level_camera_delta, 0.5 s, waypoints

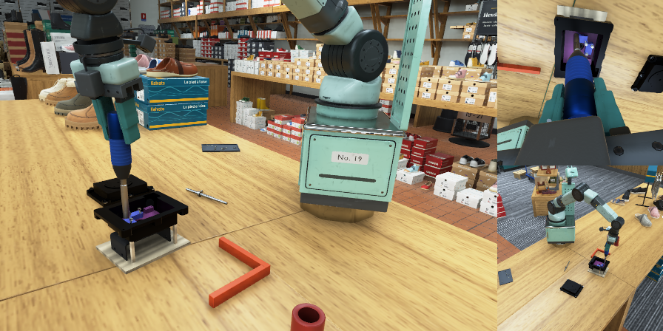R -211 145 576, 9 98 20, -91 0 41, 34. Camera 389, 1 32 95, 100 -4 0

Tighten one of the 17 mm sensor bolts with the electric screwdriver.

R502501502501500499490
